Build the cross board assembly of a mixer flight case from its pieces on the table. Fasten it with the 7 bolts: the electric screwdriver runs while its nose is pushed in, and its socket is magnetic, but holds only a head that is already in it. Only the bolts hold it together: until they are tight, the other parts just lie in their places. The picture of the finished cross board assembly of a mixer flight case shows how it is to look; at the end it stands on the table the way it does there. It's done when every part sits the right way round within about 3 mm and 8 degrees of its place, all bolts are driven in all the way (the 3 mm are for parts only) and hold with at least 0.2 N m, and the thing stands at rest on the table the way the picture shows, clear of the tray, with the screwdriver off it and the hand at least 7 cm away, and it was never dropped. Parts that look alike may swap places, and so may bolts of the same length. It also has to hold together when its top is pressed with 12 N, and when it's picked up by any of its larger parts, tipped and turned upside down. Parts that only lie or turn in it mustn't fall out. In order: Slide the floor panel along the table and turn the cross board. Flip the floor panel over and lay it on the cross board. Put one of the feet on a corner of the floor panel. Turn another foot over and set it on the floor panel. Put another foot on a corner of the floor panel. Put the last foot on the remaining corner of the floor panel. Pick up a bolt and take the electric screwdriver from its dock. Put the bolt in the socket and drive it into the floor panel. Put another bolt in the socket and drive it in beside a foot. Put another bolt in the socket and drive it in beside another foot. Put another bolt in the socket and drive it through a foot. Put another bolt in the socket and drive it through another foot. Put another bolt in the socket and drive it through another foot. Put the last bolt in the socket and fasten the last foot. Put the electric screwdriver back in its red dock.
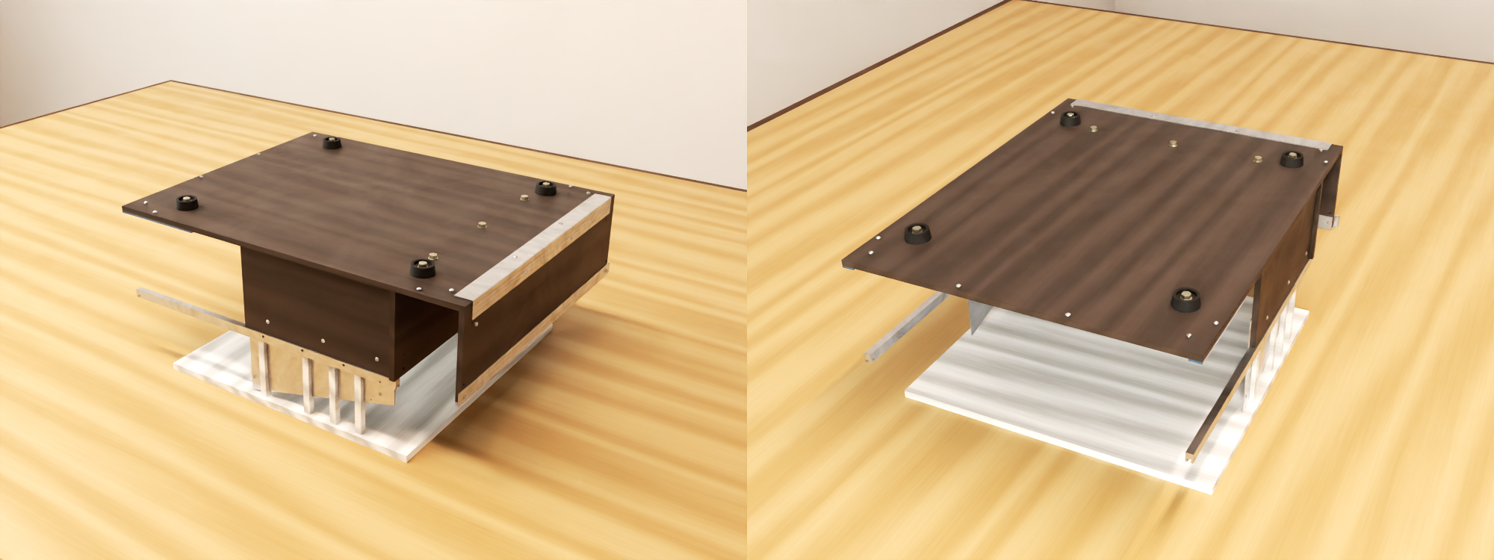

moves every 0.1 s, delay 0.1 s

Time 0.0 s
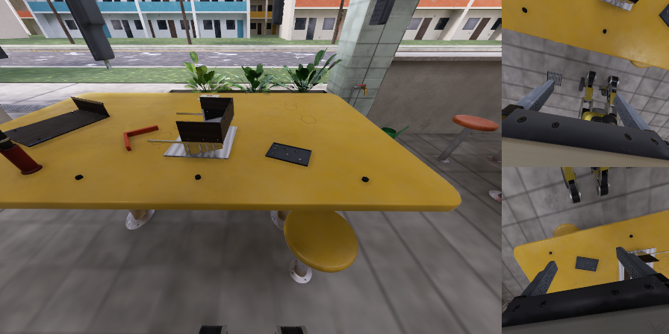C539 R522499317500600500400500500110e573477278 L445506304500600500600500499110e403472248 E500540

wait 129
R500497500 L500497500
R500491500e500491500 L500491500e500491500
R500485500e501483500 L500485500e499483500
R500479500e502478500 L500480500e499478500
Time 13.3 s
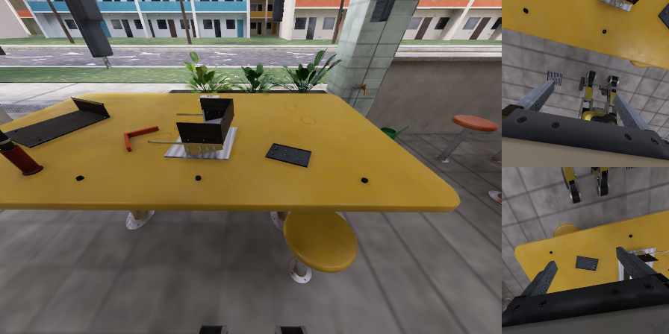C539 R522498317500600500400500500110e573478278 L445506304500600500600500499110e404473248 E500540

R500475500e501475500 L500475500e500475500
R500471500e500470500 L500470500e500470500
R500468500e501466501 L500468500e499466500
R500466500e503463502 L500466500e497462501
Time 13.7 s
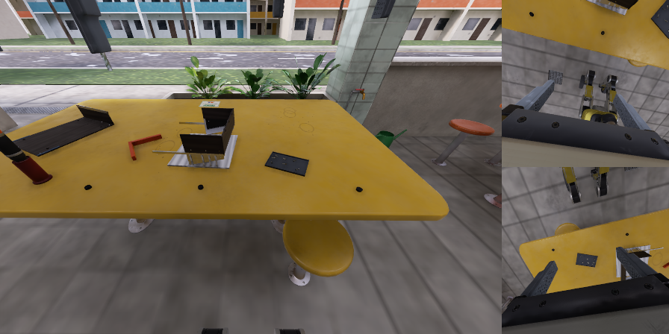C539 R522496317499600500400499500110e572478278 L445504304500600500600500499110e404472248 E500540

R500466500e505460504 L500466500e495459501
R499467500e508459507 L500467500e493456501
R499469500e510460510 L500470500e490456502
R500472501e512462512 L500473500e488457503
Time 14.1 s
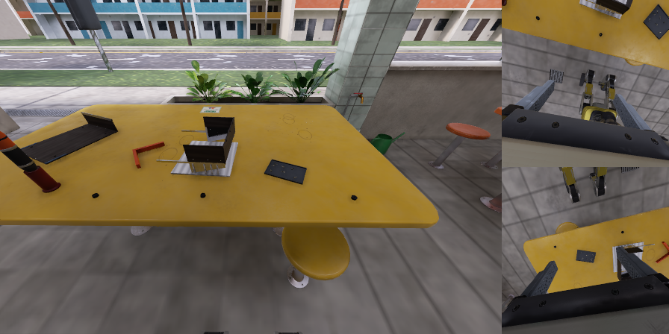C539 R522492317498600501400498500110e570475275 L445499304500600500600500499110e406471248 E500540

R500477501e514466515 L500478500e487459503
R499483501e514472516 L501484501e487464503
R499489501e514478515 L500491501e487472503
Re512486512 L500497500e488481503
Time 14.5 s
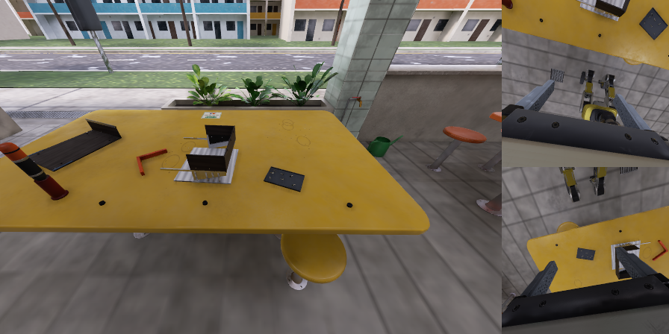C539 R522494317499600501400499500110e570475275 L445501304500600500600500500110e406471248 E500540

Re509491508
hold
hold
hold
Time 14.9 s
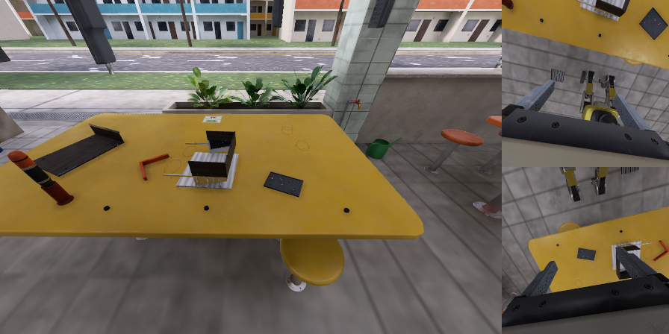C539 R522499317500600500400500500110e573477279 L445507304499600500600501499110e403472248 E500540

hold
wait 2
L500499501
L499499502501500500500
L497499503503501499500
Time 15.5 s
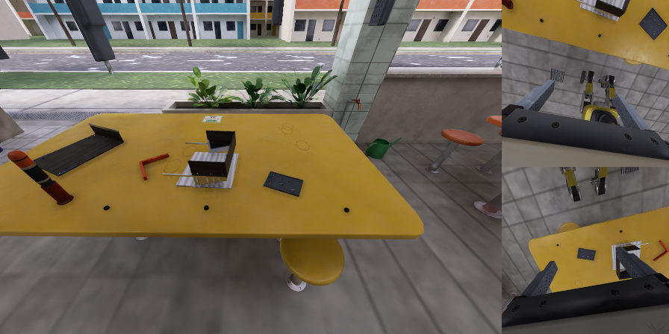C539 R522499317500600500400500500110e573477278 L445506304500600500600500499110e403472248 E500540

L494499505505502498500e496502493
L492499507507503498500
L490498509508503498500e494501488
L488497511510504498500e493501486
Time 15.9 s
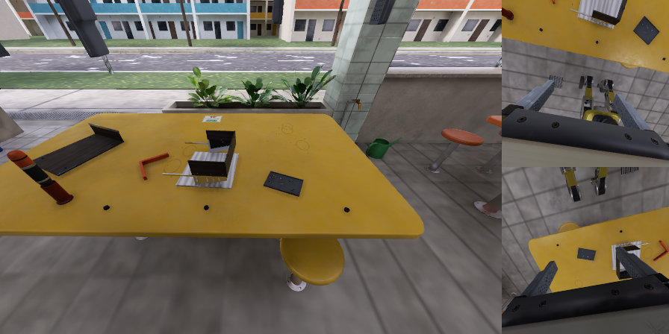C539 R522498317500600500400500500110e573477278 L442506307502600508600498496110e401472246 E500540

L486496512512505498500e491503484
L484496514514506498500e490506483
L481495516516506499500e489507481
L479493516518507500500e488508480
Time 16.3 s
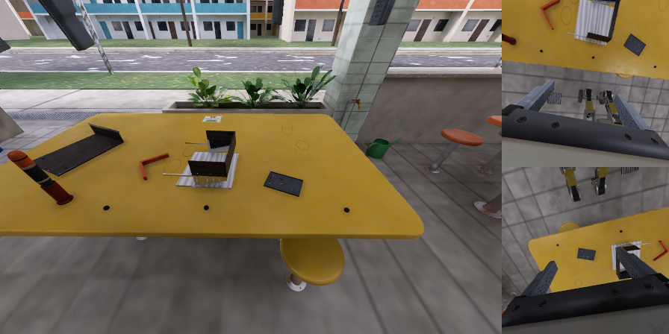C539 R522499317500600500400500500110e573477278 L436504312507596526599496488110e398474240 E500540

L477491516519509501500e486510479
L475490517520510502500e486513478
L474489517522510503500e486515478
L474488517523511505500e485518477
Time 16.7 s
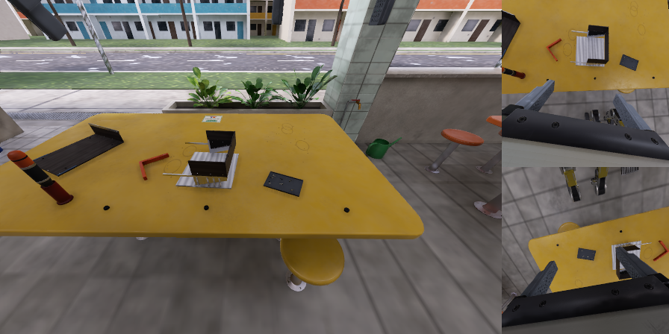C539 R522499317499600500400499500110e573477278 L425500320511585552596504474110e392478231 E500540

L474487516525512506500e484520478
L475486515526513508500e483523479
L477485513527513511500e484525482
L480484512528512513500e485527484
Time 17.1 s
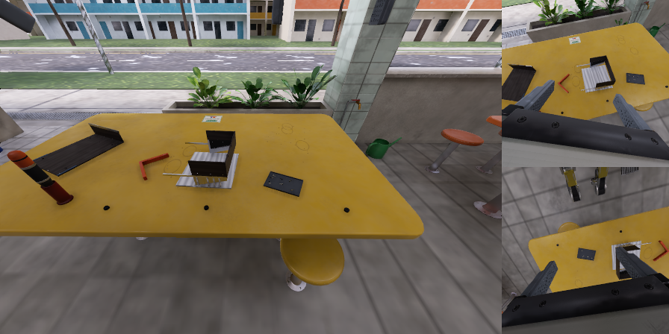C539 R522499317500600500400500500110e573477278 L414495326515562577589526462110e385487222 E500540

L485482511530512514500e485529487
L490481509531513516500e485531490
L495479507533512518500e486532494
L500476505535510520500e487533498
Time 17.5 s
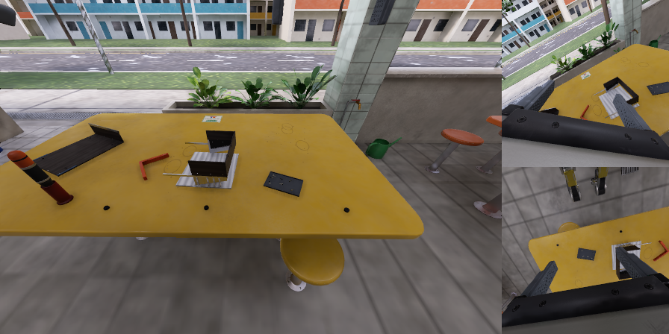C539 R522499317499600500400499500110e573477278 L409487331522526594571561466110e378500216 E500540

L505473501537508523500
L509468497541506525500
L513465493544503526500
L516466488543501526500e492524515
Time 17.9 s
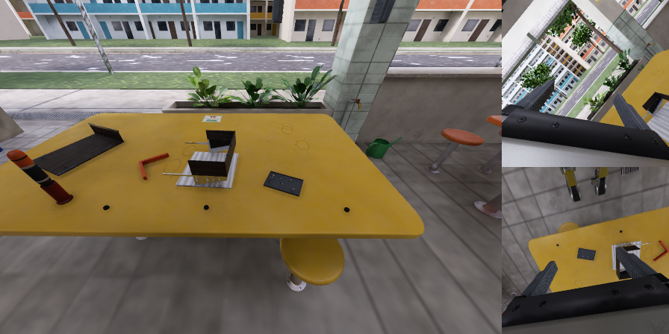C539 R522498317500600500400500500110e573477278 L411474331532480593541591505110e373515217 E500540

L521470483541500526500e493525520
L524475481539499525500
L528483479537500525500
L532491476536500524500e497512520
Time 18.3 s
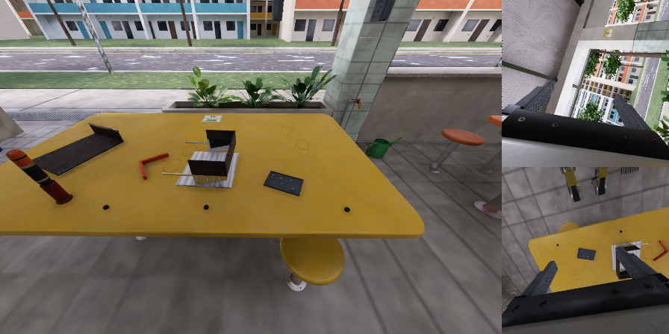C539 R522498317500600500400500500110e572477278 L421462324547445569506580560110e370523225 E500540

L537500475534501525500
L541507473534503526500
L544516473533504526500e500507522
L545525473532505527500e501504522
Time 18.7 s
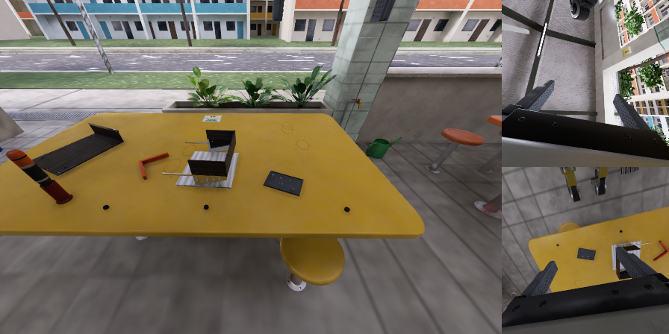C539 R522498317500600500400500500110e572477278 L437462312571440536485538591110e369528234 E500540

L544534474531507528500e502502521
Re499502500 L541542477530508528500e503501522
L537549479529509529500
L538557478533510533500
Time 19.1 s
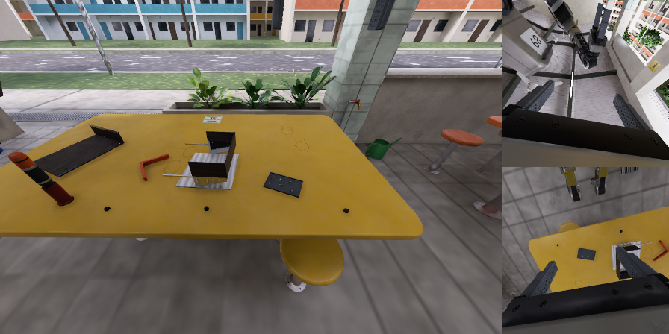C539 R522499317500600500400500501110e573477279 L454477303592461508488492599110e370531242 E500540

L532561483531511533500e505492522
Re501500500 L520561489525511531500
L510560493523511530500e505492517
Re499502500 L503559499522510530500
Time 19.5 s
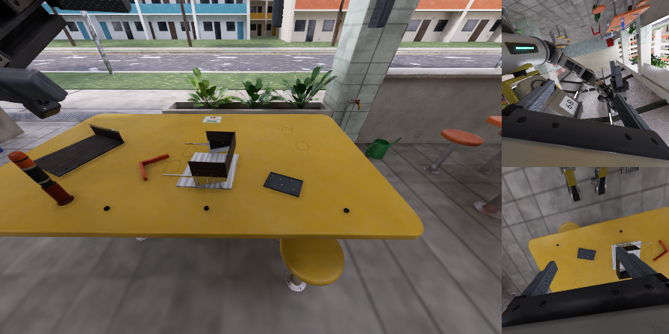C539 R522499317500600500400500500110e573477279 L466504296598511484519451585110e372530252 E500540

L497556502520511529500e506488515
Re498503499 L492553505518510529500
L486546508517509528500e506487512
L481542511515509528500
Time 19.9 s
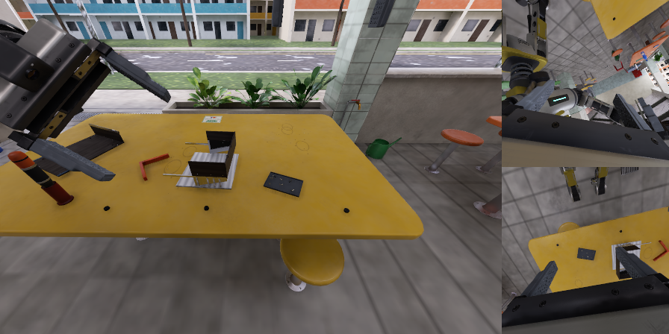C539 R522499317499600500400499500110e573477278 L464527297581555480554445563110e374526258 E500540

L478535512513508527500e506488511
L476531513512507525500
L475524514511506524500e506490508
L475519514509505522500
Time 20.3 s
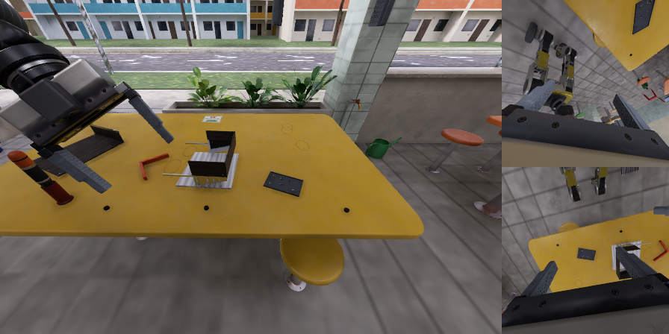C539 R522499317500600500400500500110e573477278 L454542302551585485579460546110e377522263 E500540

L475514513508505521500
L476510512507504519500e505490506
L479507511506503517500
L481504510505502515500
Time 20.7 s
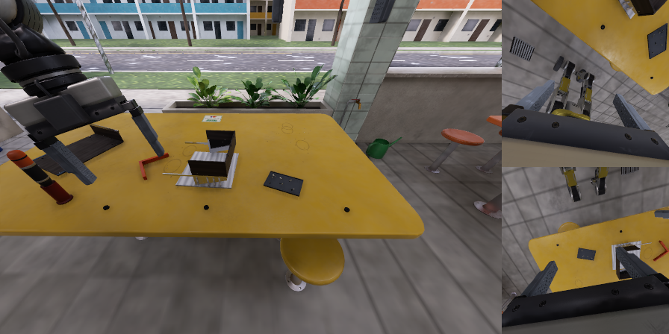C539 R522498317500600500400500500110e573477278 L444548308523597493591481537110e379518266 E500540

L483502509504502513500
L486501507504501510500
L489500505503501508500e502494500
L492500504502501506500
